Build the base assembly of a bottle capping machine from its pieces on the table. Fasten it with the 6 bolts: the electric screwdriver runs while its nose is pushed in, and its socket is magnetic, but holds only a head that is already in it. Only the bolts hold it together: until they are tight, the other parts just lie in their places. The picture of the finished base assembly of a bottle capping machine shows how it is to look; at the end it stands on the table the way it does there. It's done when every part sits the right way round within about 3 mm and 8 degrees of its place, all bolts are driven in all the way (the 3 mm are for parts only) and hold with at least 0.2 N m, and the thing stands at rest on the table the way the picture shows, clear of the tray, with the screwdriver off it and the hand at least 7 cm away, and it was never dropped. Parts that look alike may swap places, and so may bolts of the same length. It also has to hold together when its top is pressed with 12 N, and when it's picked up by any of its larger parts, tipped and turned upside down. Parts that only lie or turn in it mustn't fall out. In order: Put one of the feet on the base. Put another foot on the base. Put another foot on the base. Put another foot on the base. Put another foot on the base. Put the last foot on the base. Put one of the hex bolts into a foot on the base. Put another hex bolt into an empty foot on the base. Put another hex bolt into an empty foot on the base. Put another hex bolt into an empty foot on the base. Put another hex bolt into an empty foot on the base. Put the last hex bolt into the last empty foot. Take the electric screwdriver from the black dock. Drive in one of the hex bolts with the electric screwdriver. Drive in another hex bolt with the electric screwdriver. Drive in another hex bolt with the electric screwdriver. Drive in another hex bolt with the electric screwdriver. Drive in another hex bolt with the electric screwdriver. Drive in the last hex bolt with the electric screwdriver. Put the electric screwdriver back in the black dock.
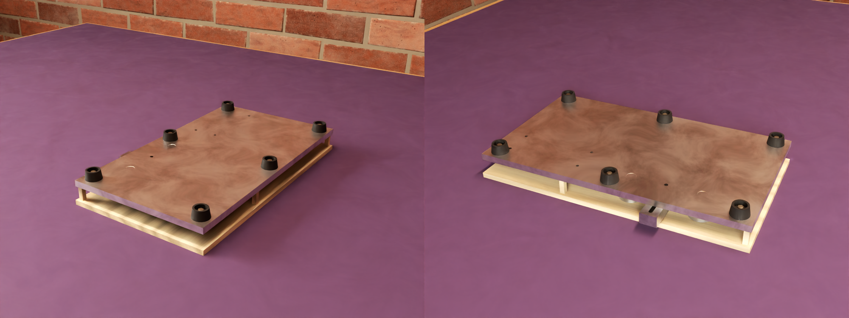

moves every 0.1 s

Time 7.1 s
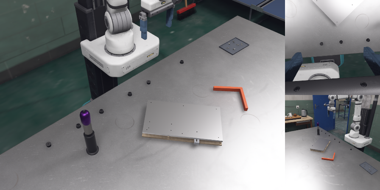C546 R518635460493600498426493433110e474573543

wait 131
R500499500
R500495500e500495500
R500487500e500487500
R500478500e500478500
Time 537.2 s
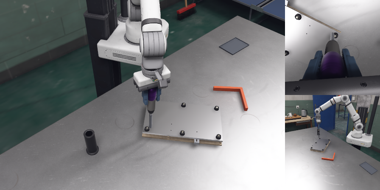C546 R513676413493600501408494460034e502577497

hold
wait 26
R500499501500500501500
R500499502499500502500
R501500504498500503500
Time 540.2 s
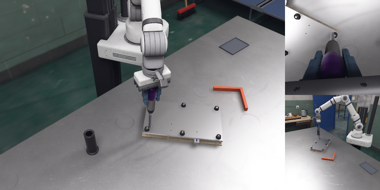C546 R513676414491600500409492460034e503577497

R501501506498500504500
R501502507498500505500
R501503507497500505500
R500502506497500504500
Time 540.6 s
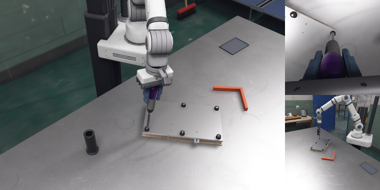C546 R513678416486599497409486461034e504575500

R500502505
R500502503
R500502501500500501500
hold
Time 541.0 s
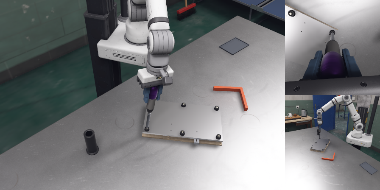C546 R513679417483598496410483461034e505574501

hold
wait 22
R501499500
R502499499501500501500
R502500499
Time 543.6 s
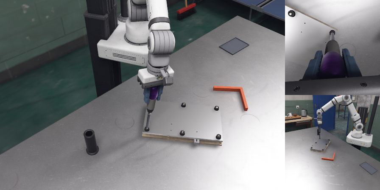C546 R514679417483598496410483461034e505575501

R501502500
R500502501
R499501501
R500501500
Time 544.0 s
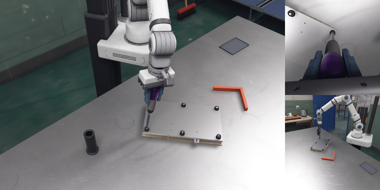C546 R514680417482598496410482461034e505575500

hold
hold
hold
hold
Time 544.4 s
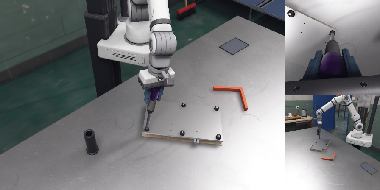C546 R514680417482598496410482461034e505575500

hold
hold
hold
hold
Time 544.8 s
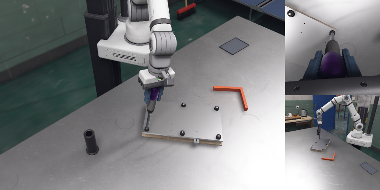C546 R514680417482598496410482461034e505575500

hold
hold
hold
hold
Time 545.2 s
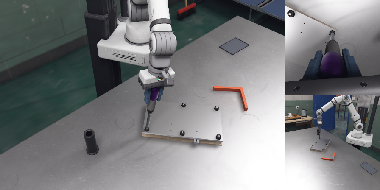C546 R514680417482598496410482461034e505575500

hold
hold
hold
hold
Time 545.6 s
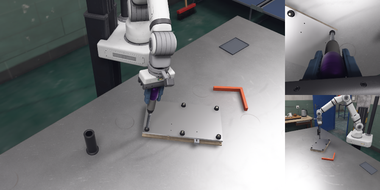C546 R514680417482598496410482461034e505575500

hold
hold
hold
hold
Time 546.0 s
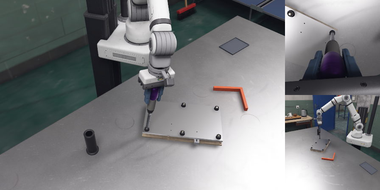C546 R514680417482598496410482461034e505575500

hold
hold
hold
hold
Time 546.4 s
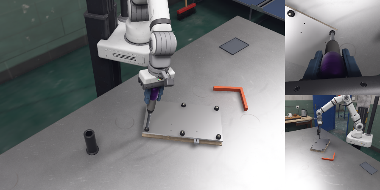C546 R514680417482598496410482461034e505575500

hold
hold
hold
hold
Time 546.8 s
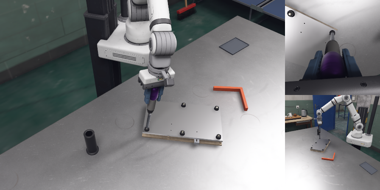C546 R514680417482598496410482461034e505575500

hold
R497500499501500498500
R495500498502500495500
R492500497503500494500
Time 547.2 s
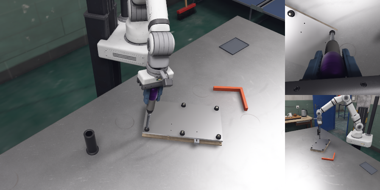C546 R513680417484599497409484461034e504575500

R492500497503500494500
R493500497503500495500
R495500498502500495500
R497500499
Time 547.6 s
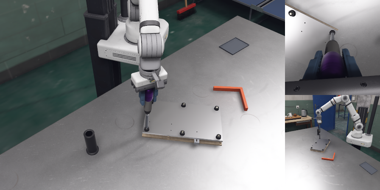C546 R510679415492600500409492460034e502576498

hold
hold
hold
hold
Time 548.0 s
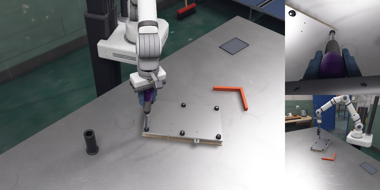C546 R510679415492600500409493460034e501576498

hold
hold
hold
hold
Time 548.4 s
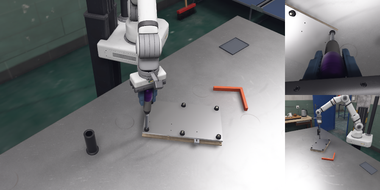C546 R510679415492600500409493460034e501576498

hold
hold
hold
hold
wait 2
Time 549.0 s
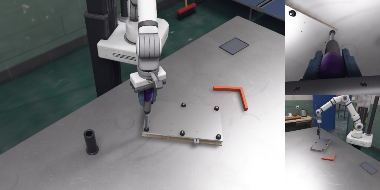C546 R510679415492600500409493460034e501576498

hold
hold
hold
hold
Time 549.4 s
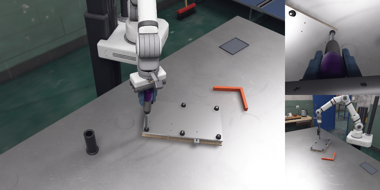C546 R510679415492600500409493460034e501576498

hold
hold
hold
hold
hold
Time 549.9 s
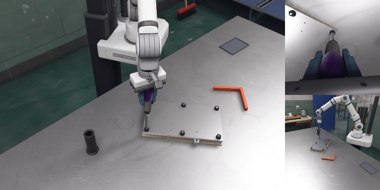C546 R510679415492600500409493460034e501576498

hold
hold
hold
hold
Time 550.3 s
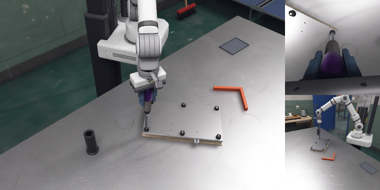C546 R510679415492600500409493460034e501576498

hold
hold
hold
hold
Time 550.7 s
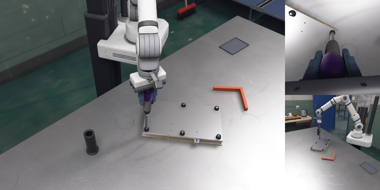C546 R510679415492600500409493460034e501576498

hold
hold
hold
hold
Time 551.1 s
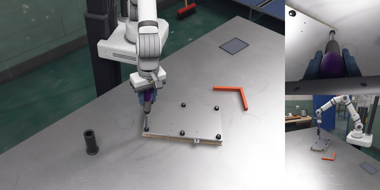C546 R510679415492600500409493460034e501576498

hold
R500499500
R500498500
R500497500
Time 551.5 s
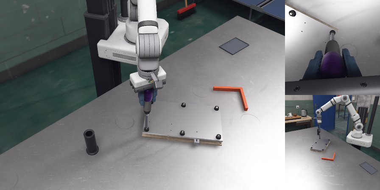C546 R510679415492600500409493460034e501576498

R500496500500501500500
R502495499500507500500
R504494498500514500500
R506495498500518500500
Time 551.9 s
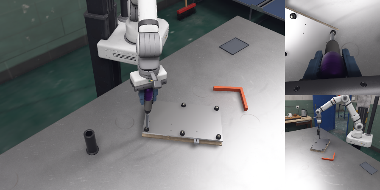C546 R510678415493600501405494469034e501576498

R505496498500518500500
R505496498500518500500
R505496497500519500500
R505497497500519500500
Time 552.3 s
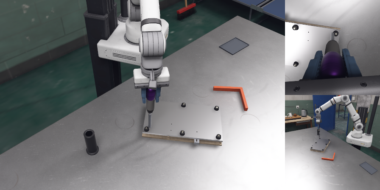C546 R512676413493600503400494494034e502577498

R505499498500518500500
R503500499500512500500
hold
hold
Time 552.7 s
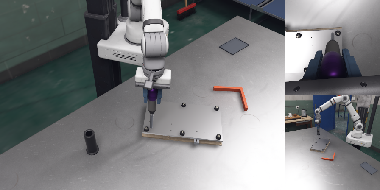C546 R513676411494600504401494511034e503577497

R500498500
hold
hold
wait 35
R496500500500500498500
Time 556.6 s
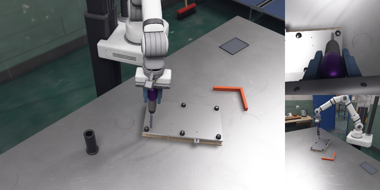C546 R513676411494600504401494511034e503577497

R492500499501500497500
R486501499503501495500
R483502498504500493500
R483503499504500493500
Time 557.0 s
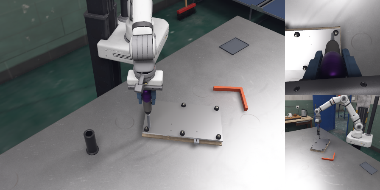C546 R507677411502600508401501511034e500578495

R484503499503500494500
R489503500502500496500
R493502499501500497500
hold
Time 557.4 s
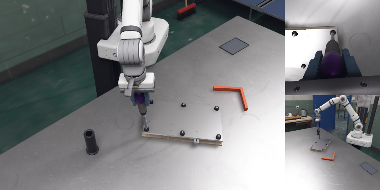C546 R503678410508599511401506511034e496580493

hold
hold
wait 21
R499499500
R498499499501500499500
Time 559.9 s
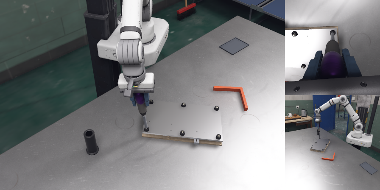C546 R503678410508599511401506511034e496580492

R498500499
R499502500
R500503500
R500503500
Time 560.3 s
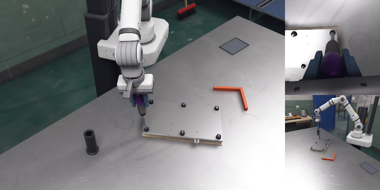C546 R503679410508599512401507512034e495581492

hold
hold
hold
hold
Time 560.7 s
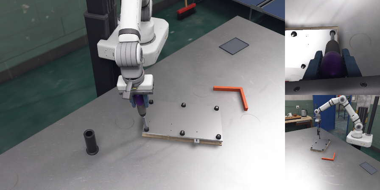C546 R503680410509599512401507511034e495581491

hold
hold
hold
hold
hold
